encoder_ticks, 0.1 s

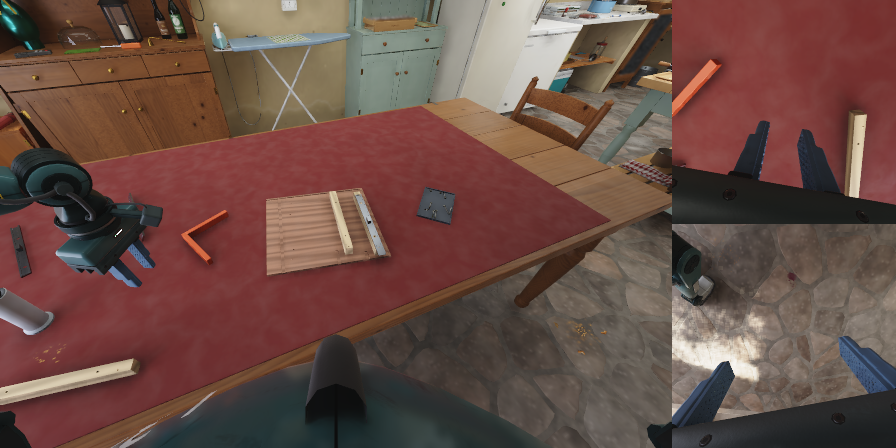R joints 36 126 -78 130 -88 44 -37, 171 -490 91, 2 -2 -100, 70 -72 3, 110. L joints 113 75 -124 114 -89 77 -59, 388 361 127, 0 0 -100, -99 11 0, 31. Torso joints 356. Base. Head 0 45. Camera 110 -1 527, 71 0 -71, 0 -100 0
2453,3487,1160,3529,1045,2550,1625,110,3338,2901,641,3346,1032,2929,1380,31,356,0,0,2048,2048,2559

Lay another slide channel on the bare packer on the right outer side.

2453,3487,1159,3527,1047,2550,1621,110,3338,2901,641,3346,1032,2929,1381,31,356,-24,33,2009,2050,2559
